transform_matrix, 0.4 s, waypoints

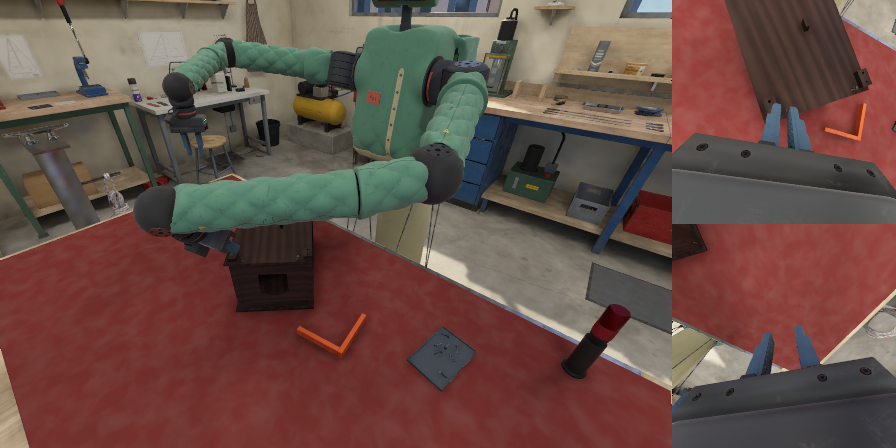R 676 -437 1041, 0 1 -100, 71 -71 -1, 30. L 872 54 986, -58 -14 -80, -25 97 1, 11. Base. Camera 1141 602 1434, -63 -53 -56, -65 76 1
right matrix: 0.709 0.705 -0.004 0.676 0.705 -0.709 0.007 -0.437 0.002 -0.008 -1.000 1.041; gripper: 0.030
left matrix: -0.778 -0.250 -0.576 0.872 -0.205 0.968 -0.144 0.054 0.594 0.006 -0.804 0.986; gripper: 0.011
base: 0.000 0.000 0.000

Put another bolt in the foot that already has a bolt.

right matrix: 0.709 0.705 -0.006 0.675 0.705 -0.709 0.007 -0.435 0.001 -0.009 -1.000 1.042
left matrix: -0.882 -0.297 -0.367 0.810 -0.301 0.952 -0.048 0.153 0.363 0.068 -0.929 0.995; gripper: 0.014
base: 0.000 0.000 -0.001
